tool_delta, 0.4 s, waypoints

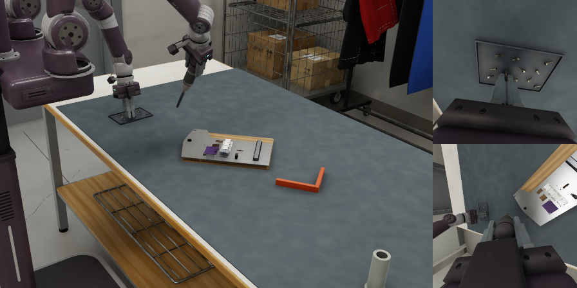R -59 549 1635, -11 84 53, 66 46 -59, 39. L -317 826 1873, 11 98 -16, 79 1 61, 5. Base. Camera 845, 1 45 89, 100 -2 0

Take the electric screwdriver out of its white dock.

R501499498499500501490 L507501501499504500503 B500500500
